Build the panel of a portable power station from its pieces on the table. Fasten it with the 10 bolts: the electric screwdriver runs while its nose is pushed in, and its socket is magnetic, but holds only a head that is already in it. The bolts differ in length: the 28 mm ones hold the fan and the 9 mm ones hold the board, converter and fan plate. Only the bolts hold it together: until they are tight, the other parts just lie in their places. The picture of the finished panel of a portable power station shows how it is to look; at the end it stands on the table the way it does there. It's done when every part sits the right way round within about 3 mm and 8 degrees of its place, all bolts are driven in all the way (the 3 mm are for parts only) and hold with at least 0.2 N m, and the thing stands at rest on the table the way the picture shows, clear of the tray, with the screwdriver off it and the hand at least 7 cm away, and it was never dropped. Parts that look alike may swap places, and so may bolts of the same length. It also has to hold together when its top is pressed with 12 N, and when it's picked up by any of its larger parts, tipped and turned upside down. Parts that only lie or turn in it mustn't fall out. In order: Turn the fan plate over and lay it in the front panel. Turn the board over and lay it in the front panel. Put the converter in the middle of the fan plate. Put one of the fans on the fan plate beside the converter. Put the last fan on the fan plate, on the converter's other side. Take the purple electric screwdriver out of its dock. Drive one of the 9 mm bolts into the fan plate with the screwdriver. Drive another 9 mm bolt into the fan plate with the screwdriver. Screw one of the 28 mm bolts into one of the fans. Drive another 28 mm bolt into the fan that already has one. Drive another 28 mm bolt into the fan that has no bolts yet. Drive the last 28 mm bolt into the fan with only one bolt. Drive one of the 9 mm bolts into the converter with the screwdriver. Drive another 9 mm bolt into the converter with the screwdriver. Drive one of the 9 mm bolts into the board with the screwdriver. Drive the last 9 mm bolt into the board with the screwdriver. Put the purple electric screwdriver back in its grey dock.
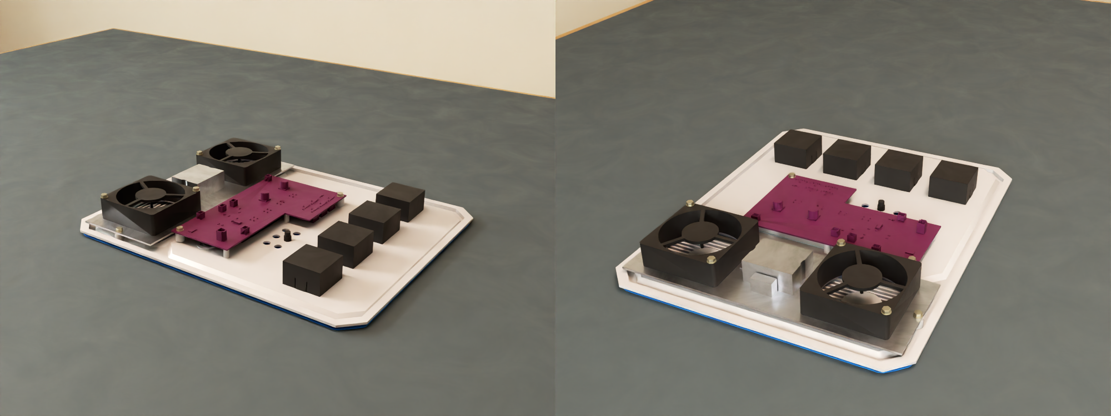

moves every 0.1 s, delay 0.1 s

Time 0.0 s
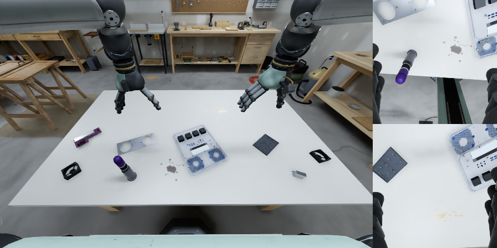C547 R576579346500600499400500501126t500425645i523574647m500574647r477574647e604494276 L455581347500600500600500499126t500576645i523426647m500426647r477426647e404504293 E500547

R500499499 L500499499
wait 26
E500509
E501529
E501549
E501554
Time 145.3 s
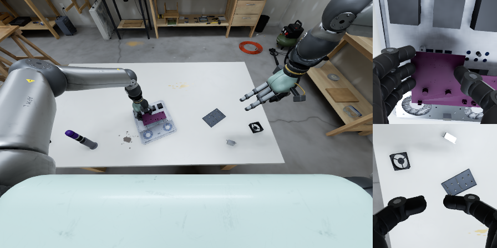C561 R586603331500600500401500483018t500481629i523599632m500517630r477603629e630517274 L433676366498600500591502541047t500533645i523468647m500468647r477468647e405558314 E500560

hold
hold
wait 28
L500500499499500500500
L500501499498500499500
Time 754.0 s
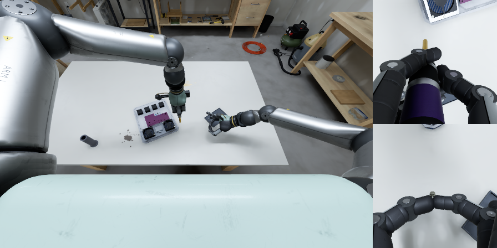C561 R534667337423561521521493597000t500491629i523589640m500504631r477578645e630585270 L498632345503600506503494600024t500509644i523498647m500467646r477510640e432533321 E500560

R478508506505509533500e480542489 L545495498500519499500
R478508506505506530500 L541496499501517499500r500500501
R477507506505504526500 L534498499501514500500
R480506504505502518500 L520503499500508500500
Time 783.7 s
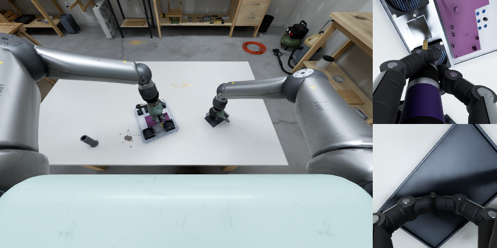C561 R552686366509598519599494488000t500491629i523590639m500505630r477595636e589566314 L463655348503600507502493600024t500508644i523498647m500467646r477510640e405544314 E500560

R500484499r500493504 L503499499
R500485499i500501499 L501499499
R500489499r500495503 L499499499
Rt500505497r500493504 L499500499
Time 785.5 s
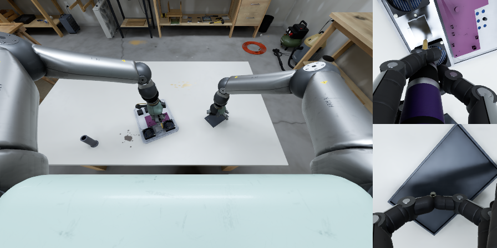C561 R552680367509598519599494488000t500491629i523584643m500505630r477579645e591562314 L464653348503600507502493600024t500508644i523498647m500467646r477510640e404542313 E500560

L500487499
L500492499
Rm500494497
hold
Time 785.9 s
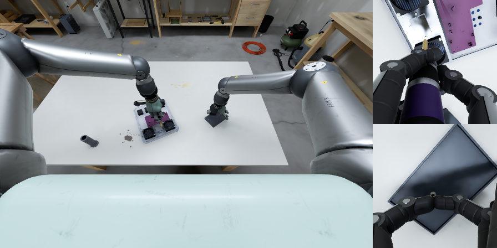C561 R552680367509598519599494488000t500491629i523584643m500505630r477579645e591562314 L463649348503600507502493600024t500508644i523498647m500467646r477510640e404541313 E500560

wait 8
Rt500505496
hold
hold
hold
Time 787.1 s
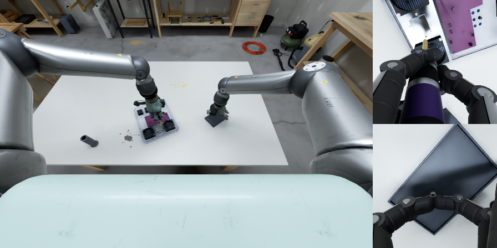C561 R552680367509598519599494488000t500491629i523584643m500505630r477579645e591562314 L463649348503600507502493600024t500508644i523498647m500467646r477510640e404541313 E500560

hold
hold
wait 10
Rm500495497
hold
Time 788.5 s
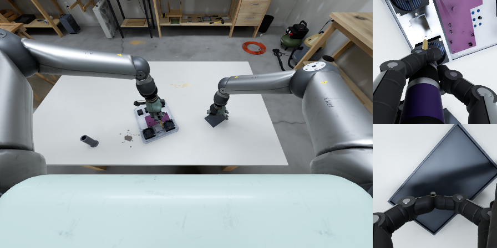C561 R552680367509598519599494488000t500491629i523584643m500505630r477579645e591562314 L463649348503600507502493600024t500508644i523498647m500467646r477510640e404541313 E500560

hold
hold
hold
hold
Rm500495498
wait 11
R500495499 L501501499
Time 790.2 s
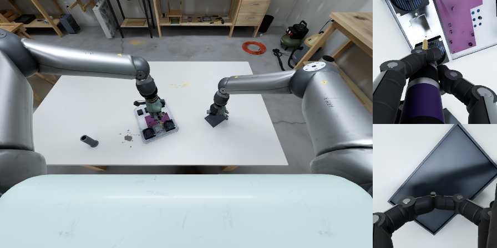C561 R552680367509598519599494488000t500491629i523584643m500505630r477579645e591562314 L463649348503600507502493600024t500508644i523498647m500467646r477510640e404541313 E500560

R500489498500501500500 L501504499e505501502
R500484497500508502500 L501508499
R500483494501516505500 L502511500
R500487492501525507500 L500510500
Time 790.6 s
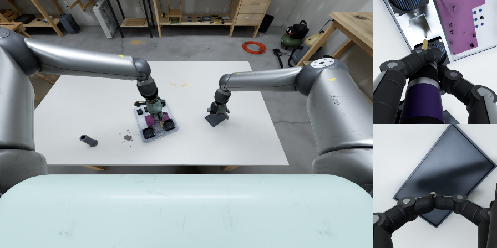C561 R552673366508598519597497475000t500491629i523584643m500505630r477579645e594559313 L464652348503600507502493600024t500508644i523498647m500467646r477510640e405541314 E500560

R499493491500531509500 L499506498
R498496490499534510500 L499502499
R498497490499535510500
R498497490499535510500
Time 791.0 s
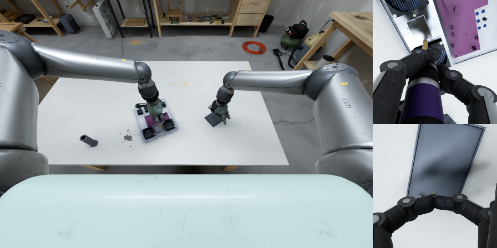C561 R551671362503599516572509432000t500491629i523584643m500505630r477579645e600562310 L464654348503600507502493600024t500508644i523498647m500467646r477510640e405543314 E500560

R498497490499535509500 L499499499
R498497490498536509500 L499499498
R498498489497536509500 L500499497
R498497489497535509500 L501498498
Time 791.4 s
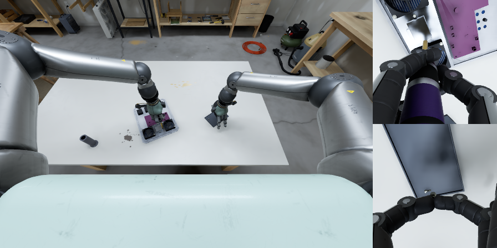C561 R550670358497599513525514404000t500491629i523584643m500505630r477579645e605567306 L463654348503600507502493600024t500508644i523498647m500467646r477510640e405543314 E500560

R498497490496535509500t500506495 L502498499
R498497490495535508500e506506494 L501498501
R498497490495536508500
R498498490495536507500 L498499499
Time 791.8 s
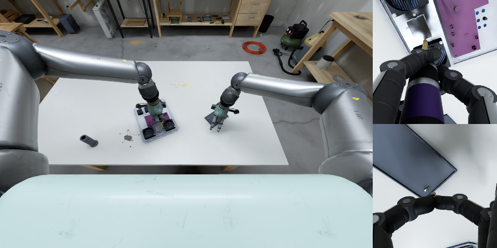C561 R549669354491599511470507405000t500491628i523584643m500505630r477579645e609570303 L464655349503600507502493600024t500508644i523498647m500467646r477510640e406543314 E500560

R499497489494536507500 L497499497
R498497489494535507500 L499498497
R498497490493535507500 L501498498
R498497490492536507500e505505494 L502499499
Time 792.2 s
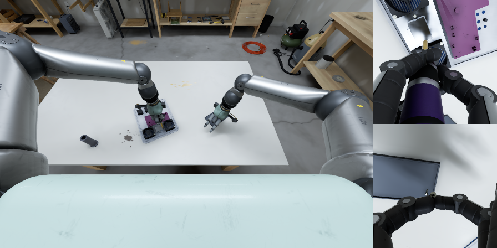C561 R548668349486599508425494434000t500491628i523584643m500505630r477579645e612574299 L463655348503600507502493600024t500508644i523498647m500467646r477510640e405543314 E500560

R498497490492536507500m500495499 L502499501
R499497490492536506500 L500499502
R499498489491535506500 L497499500
R498497489490535506500 L497499497
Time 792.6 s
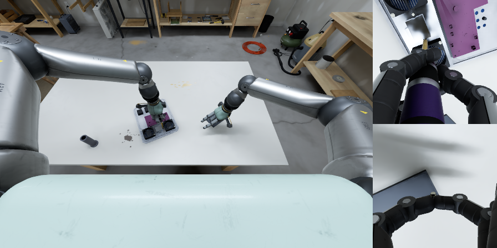C561 R547668345479598505403480484000t500491629i523584643m500505631r477579645e615577295 L463655349503600507502493600024t500508644i523498647m500467646r477510640e405544314 E500560

R498497489490534505500 L498499495
R498497490490535505500 L501499496
R498497490489535505500 L503499498
R498497490488535505500e504503494 L502500500
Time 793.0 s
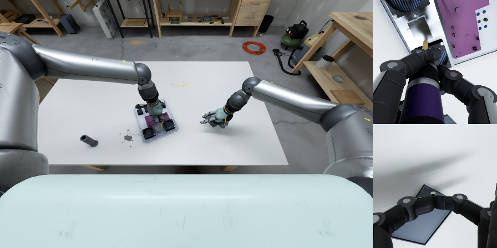C561 R546667341474596502411475538000t500491629i523584643m500505631r477579645e618580291 L464655348503600507502493600024t500508644i523498647m500467646r477510640e405544314 E500560

R498497490488534504500 L499500501
R498497490488535504500
R497497489487534505500 L498501500
R496498490487533507500
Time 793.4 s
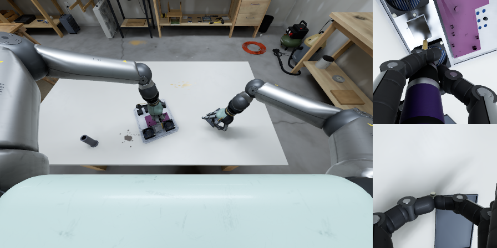C561 R545666337467594500445481581000t500491629i523584643m500505631r477579645e620582288 L464655349503600506502494600024t500508644i523498647m500467646r477510640e405544315 E500560

R494499492489533509500 L499501499
R492500495491531514500
R489501497493528519500
R487503499495525523500
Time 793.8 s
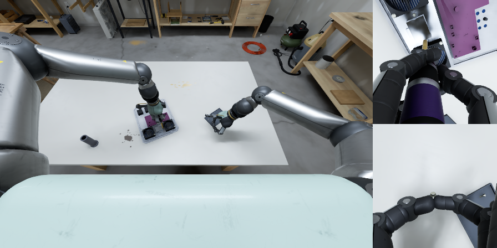C561 R541666335449586505492489599000t500491629i523584643m500505631r477579645e626586278 L464655349503600506502494600024t500508644i523498647m500467646r477510640e405544315 E500560

R484504501498521527500e513512467
R482506503501517530500
R481507505504514532500
R480508506505512534500
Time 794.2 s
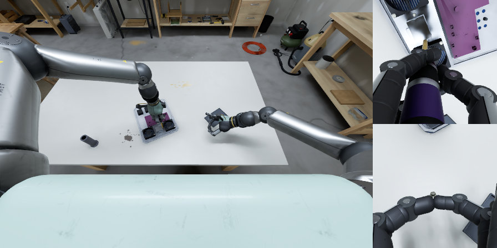C561 R533668337421558522523493597000t500491629i523584643m500505631r477579645e629594264 L463655349503600506502494600024t500508644i523498647m500467646r477510640e405544315 E500560

R480507506505510534500
R479508507505507531500m500496498
R478509508505504527500
R481507507505502520500
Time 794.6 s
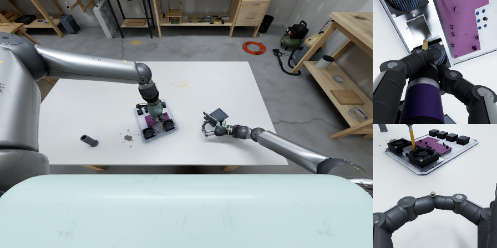C561 R524671341407516534534500594000t500491628i523584643m500505631r477579645e618610259 L463655349503600506502493600024t500508644i523498647m500467646r477510640e405544315 E500560

R486504504504501512500
R492501501503501506500
R497499499501501502500
R499499499
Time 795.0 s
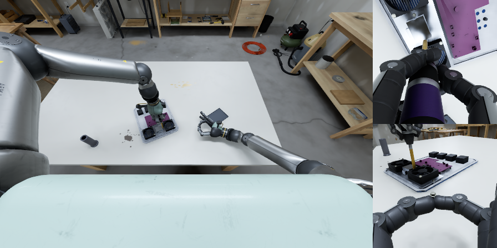C561 R520671342406503535535501594000t500491628i523584643m500505631r477579645e611615260 L464655349503600506502494600024t500508644i523498647m500467646r477510640e406544315 E500560

hold
hold
hold
L499500499
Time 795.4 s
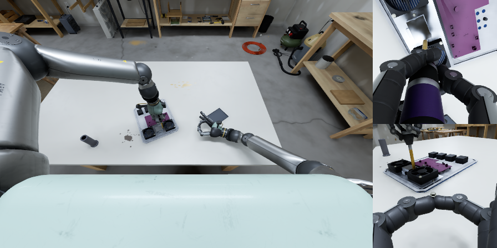C561 R520671342407503535535501594000t500491628i523584643m500505631r477579645e611615260 L464655349503600506502494600024t500508644i523498647m500467646r477510640e405544315 E500560

L499498498
L499497499
hold
L500497499
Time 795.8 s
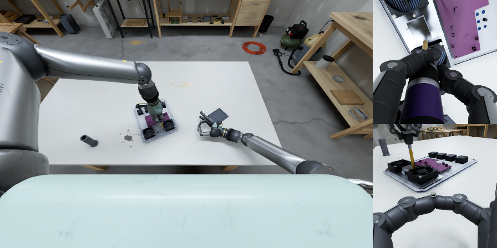C561 R520671342407503535535501594000t500492628i523584643m500505631r477579645e612615259 L463655349503600506502493600024t500508644i523498647m500467646r477510640e405544315 E500560

L501497497
hold
L499498500
hold
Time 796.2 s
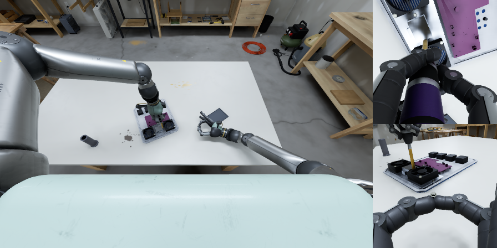C561 R520671342407503535535501594000t500492628i523584643m500505631r477579645e612615259 L463655349503600507502493600024t500508644i523498647m500467646r477510640e405544315 E500560

L499499498
hold
L501499499
L501499500
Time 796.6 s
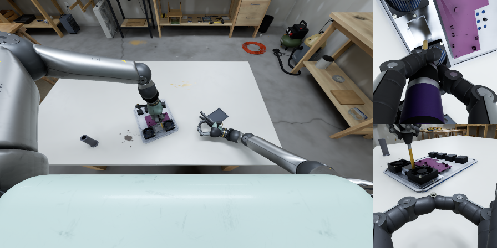C561 R520671342407503535535501594000t500492628i523584643m500505631r477579645e612615259 L464655349503600507502493600024t500508644i523498647m500467646r477510640e405544315 E500560

L499499499
L498499498
L500499497
L501499498
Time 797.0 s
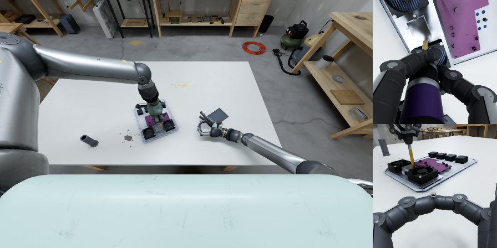C561 R520671342407503535535501594000t500492628i523584643m500505631r477579645e612615259 L463655348503600507502493600024t500508644i523498647m500467646r477510640e405544315 E500560

L499499501
L498498501
L499498497
L500498496t500483491
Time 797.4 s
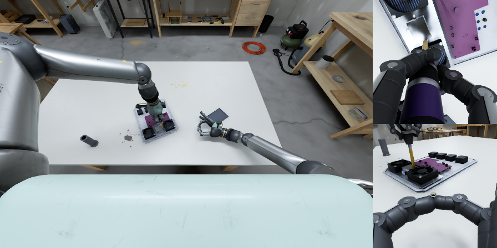C561 R520671342407503535535501594000t500492628i523584643m500505631r477579645e612615259 L463655348503600507502493600024t500508644i523498647m500467646r477510640e405544314 E500560

L501499500
hold
L498499499
hold
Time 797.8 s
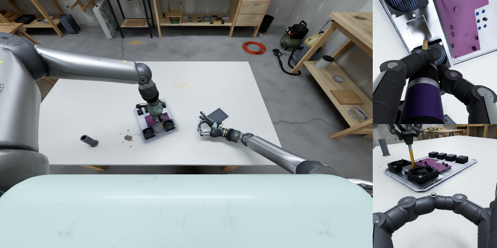C561 R520671342407503535535501594000t500492628i523584643m500505631r477579645e612615259 L463655348503600507502493600024t500508644i523498647m500467646r477510640e405544314 E500560

L501498498
L502498499
L499499500
hold
